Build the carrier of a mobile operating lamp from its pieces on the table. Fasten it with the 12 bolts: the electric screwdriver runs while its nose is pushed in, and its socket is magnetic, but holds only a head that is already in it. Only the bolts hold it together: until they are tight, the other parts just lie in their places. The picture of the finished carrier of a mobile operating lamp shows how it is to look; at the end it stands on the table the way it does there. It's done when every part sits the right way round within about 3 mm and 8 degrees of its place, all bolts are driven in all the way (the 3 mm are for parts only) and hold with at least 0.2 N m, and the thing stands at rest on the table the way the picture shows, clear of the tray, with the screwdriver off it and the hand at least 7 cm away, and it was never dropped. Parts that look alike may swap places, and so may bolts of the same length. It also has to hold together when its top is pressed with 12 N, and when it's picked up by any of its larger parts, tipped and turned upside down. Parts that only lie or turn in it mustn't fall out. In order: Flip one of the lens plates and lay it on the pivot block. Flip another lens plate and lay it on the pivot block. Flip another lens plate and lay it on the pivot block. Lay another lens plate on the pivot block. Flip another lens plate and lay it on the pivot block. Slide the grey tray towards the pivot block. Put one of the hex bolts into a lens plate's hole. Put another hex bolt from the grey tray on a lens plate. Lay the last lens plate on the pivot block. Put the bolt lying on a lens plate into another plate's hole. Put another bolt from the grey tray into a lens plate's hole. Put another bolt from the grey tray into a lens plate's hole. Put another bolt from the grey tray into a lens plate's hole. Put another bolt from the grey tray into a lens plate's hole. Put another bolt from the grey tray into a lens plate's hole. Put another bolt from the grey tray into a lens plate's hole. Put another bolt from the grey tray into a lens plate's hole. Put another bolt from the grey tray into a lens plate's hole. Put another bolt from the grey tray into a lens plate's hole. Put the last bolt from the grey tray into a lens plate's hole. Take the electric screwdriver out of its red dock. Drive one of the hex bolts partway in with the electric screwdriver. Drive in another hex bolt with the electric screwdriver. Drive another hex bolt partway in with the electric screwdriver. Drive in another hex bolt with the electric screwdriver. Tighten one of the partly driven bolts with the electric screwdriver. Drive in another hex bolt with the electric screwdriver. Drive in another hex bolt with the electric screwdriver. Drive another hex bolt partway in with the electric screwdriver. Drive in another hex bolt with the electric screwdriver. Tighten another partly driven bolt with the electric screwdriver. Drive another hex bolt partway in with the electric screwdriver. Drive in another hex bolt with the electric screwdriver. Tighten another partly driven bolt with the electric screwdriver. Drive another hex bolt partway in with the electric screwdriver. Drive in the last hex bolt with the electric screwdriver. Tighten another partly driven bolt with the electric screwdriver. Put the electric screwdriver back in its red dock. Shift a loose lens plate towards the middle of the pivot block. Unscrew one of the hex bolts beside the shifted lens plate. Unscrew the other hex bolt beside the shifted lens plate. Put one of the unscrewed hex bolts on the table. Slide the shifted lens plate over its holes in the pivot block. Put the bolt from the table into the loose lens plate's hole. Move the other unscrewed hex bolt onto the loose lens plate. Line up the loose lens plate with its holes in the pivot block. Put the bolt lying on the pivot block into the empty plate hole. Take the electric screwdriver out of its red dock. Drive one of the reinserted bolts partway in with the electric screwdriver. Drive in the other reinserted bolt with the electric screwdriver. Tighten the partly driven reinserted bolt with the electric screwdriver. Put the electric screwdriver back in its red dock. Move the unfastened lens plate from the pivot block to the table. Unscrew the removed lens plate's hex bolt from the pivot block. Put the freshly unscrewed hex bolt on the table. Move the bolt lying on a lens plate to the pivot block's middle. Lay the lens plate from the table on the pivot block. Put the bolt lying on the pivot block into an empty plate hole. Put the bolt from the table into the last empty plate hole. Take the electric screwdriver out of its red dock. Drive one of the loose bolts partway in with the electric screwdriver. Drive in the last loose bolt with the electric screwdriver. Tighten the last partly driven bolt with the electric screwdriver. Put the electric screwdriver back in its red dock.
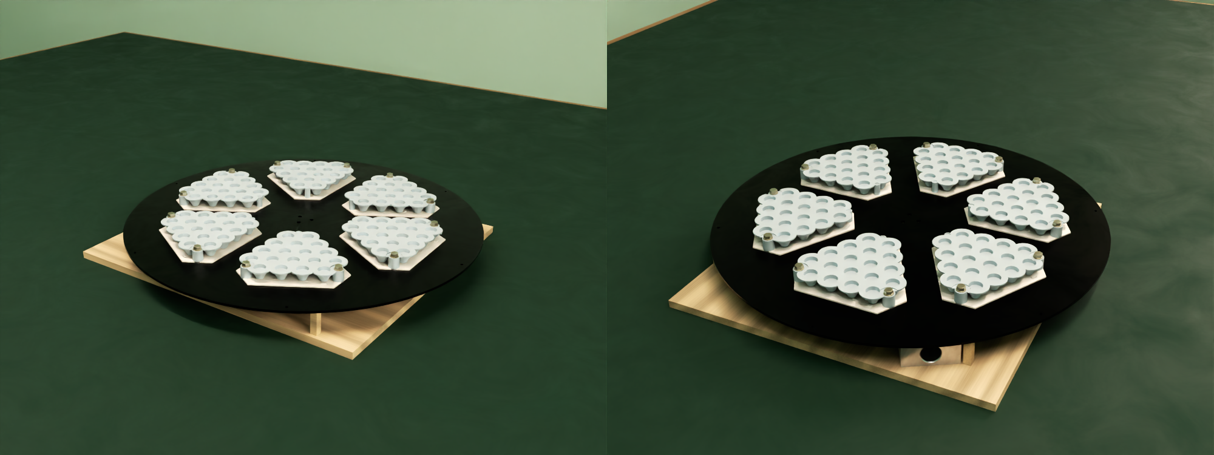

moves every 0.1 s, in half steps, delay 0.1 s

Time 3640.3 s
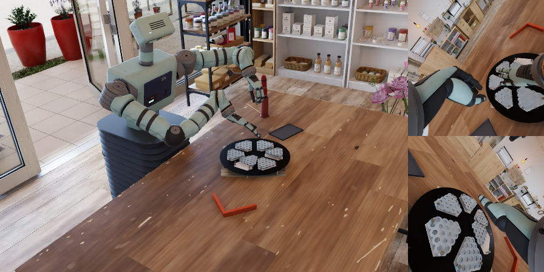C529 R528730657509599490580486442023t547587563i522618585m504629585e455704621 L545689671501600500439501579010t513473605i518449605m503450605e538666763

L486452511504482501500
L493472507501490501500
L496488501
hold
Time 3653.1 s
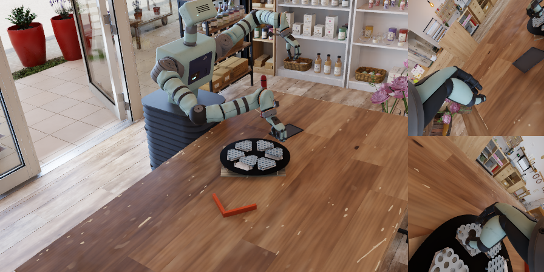C529 R568734649499600502548502412008t515525591i515554591m505537562e482699656 L606680766500600502433499574010t513473605i518449605m503450605e567647855

R499520507499530499500
R500522506499532499500
R499520504500528500500
R497512503500520500500
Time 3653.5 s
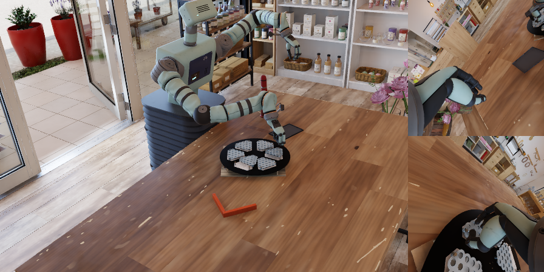C529 R568739650500600502527502404008t515525591i515554591m505537562e486702661 L606680767500600502433499574010t513473605i518449605m503450605e567647855

R499506501500512500500
R497500500
hold
hold
hold
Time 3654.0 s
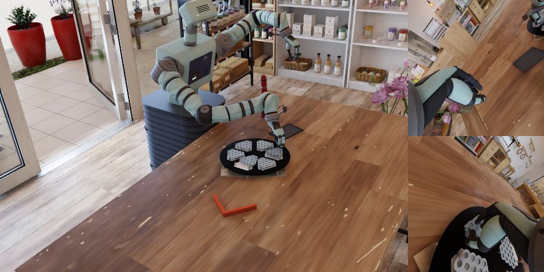C529 R568741650500600502522502402008t515525591i515554591m505537562e487702662 L606680766500600502433499574010t513473605i518449605m503450605e567647855

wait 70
R497498500
R497500500
R499502501500498500500
R499504501
R497506500500498500500
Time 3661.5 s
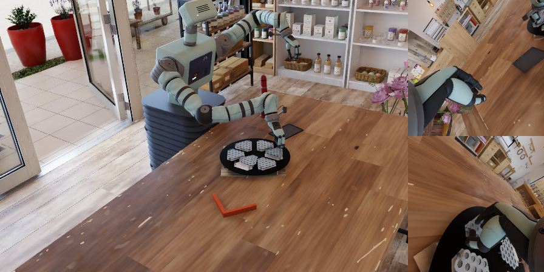C529 R569741650500600502522502403008t515525591i515554591m505537562e487702662 L606680766500600502433499574010t513473605i518449605m503450605e567647855

R497508500501496499500
R497506500
R496502499
hold
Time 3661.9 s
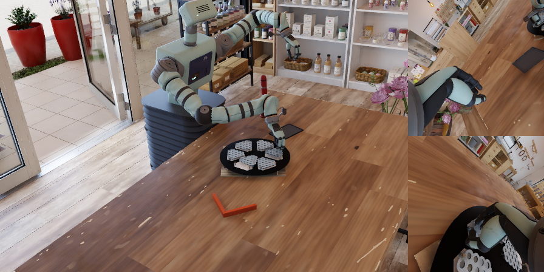C529 R569743650500600502524502403008t515525591i515554591m505537562e487703662 L606680766500600502433499574010t513473605i518449605m503450605e567647855

hold
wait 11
R499498501500498500500
hold
R497496503
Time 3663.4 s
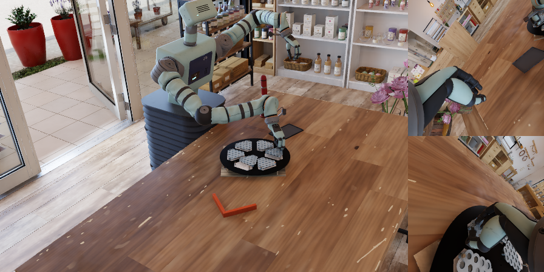C529 R569744650500600502525502403008t515525591i515554591m505537562e487703662 L606680766500600502433499574010t513473605i518449605m503450605e567647855

hold
hold
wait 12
R496500499
R494504500t500503500i500497501
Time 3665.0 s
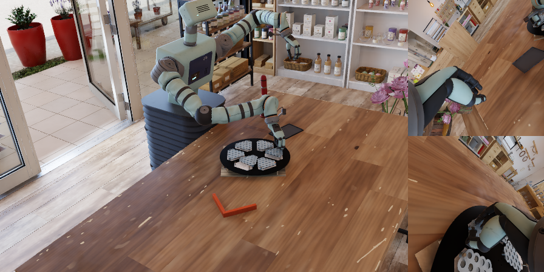C529 R569744650500600502525502403008t515525591i515554591m505537562e487703662 L606680766500600502433499574010t513473605i518449605m503450605e567647855

Rt500505500i501496501
Ri501496501
Ri501495500
Rt500502500i500495500
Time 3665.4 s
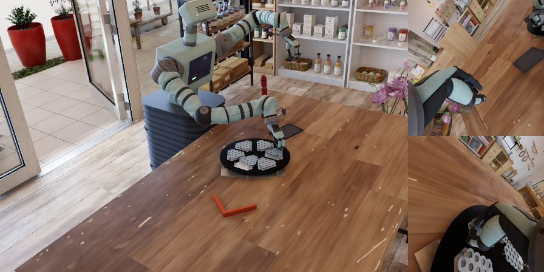C529 R568744650500600502525502403002t515529591i516550592m505537562e486703662 L606680767500600502433499574010t513473605i518449605m503450605e567647855

Rt500502500i500495500
Rt500503500i500495500
Rt500504500i500501500
Rt500504500i500501500
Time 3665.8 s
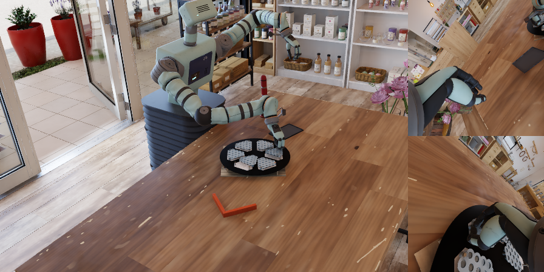C529 R568744650500600502525502403000t515531591i516546592m505537562e486703662 L606680766500600502433499574010t513473605i518449605m503450605e567647855

Rt500502498i501496498
Rt500502498i501494498m500500498
hold
Rt501503498i501494497m500500497
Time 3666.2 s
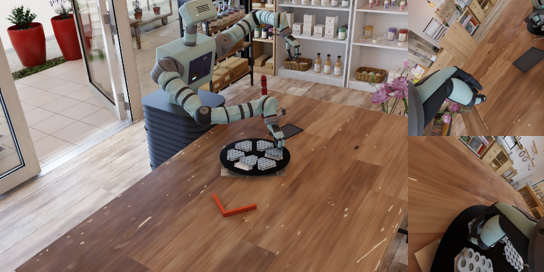C529 R568744650500600502525502403000t515532590i516546592m505537562e486703662 L606680766500600502433499574010t513473605i518449605m503450605e567647855

Rt501504497
Rt501505497i501494497m500500498
Rt501506497i501493496m500500498
R496500501
Rt501507497i501492496m500500498
R497500503500496500500t501508496
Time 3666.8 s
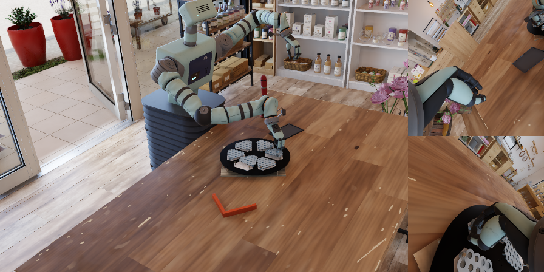C529 R568744650500600502525502403000t515532590i516545592m505537558e486703662 L606680767500600502433499574010t513473605i518449605m503450605e567647855

R497500503500486500500i502491495
R497500503500476500500t501509495m500500499
R497500503500462500500i502490494
R497500503500452500500t501510494m500500499
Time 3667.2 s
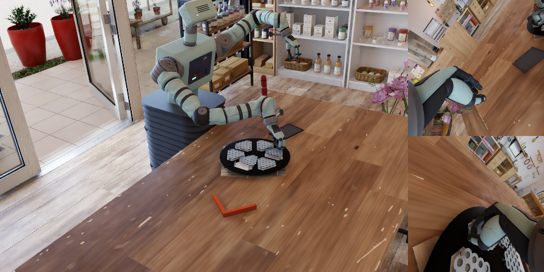C529 R568744650500600502542502409000t515532590i516546592m505537556e483703659 L606680766500600502433499574010t513473605i518449605m503450605e567647855

R499500504500448500500i502489493m500500499e471490473
R499500504501448499500t502511494i502488493
R499500504501448499500t502512493i502487492m500500499
R499502504500446500500t503512493
